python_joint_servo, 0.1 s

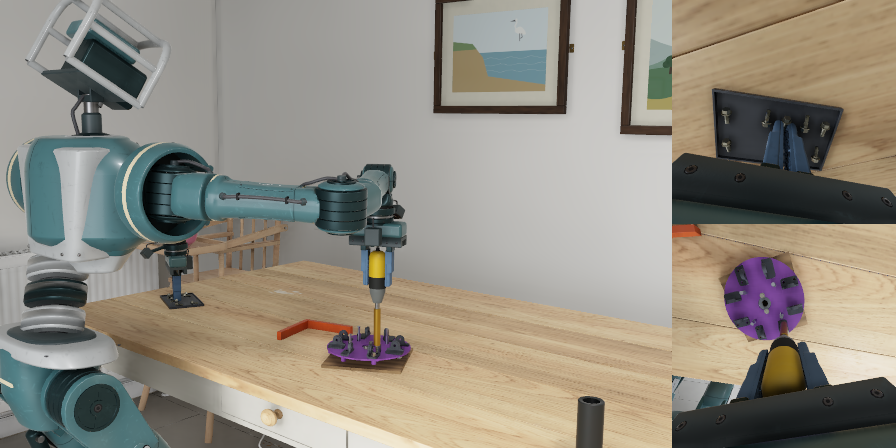R joints 84 66 -80 98 -92 94 8, 458 -362 190, 0 0 -100, 41 -91 0, 36. L joints 52 51 -58 66 68 -82 -19, 517 424 15, 0 0 -100, 48 88 0, 4. Torso joints 376. Base. Camera -783 -1405 543, 72 68 -14, 68 -73 0
right.servo_j([1.458, 1.155, -1.404, 1.718, -1.605, 1.636, 0.139])
right.gripper.move(0.036)
left.servo_j([0.911, 0.886, -1.005, 1.152, 1.196, -1.427, -0.325])
left.gripper.move(0.004)
torso.move(0.376)
base.move(0.000, 0.000, 0.000)

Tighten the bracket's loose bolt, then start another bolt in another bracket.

right.servo_j([1.455, 1.155, -1.405, 1.718, -1.606, 1.633, 0.138])
right.gripper.move(0.000)
left.servo_j([0.908, 0.885, -1.005, 1.149, 1.197, -1.424, -0.326])
left.gripper.move(0.000)
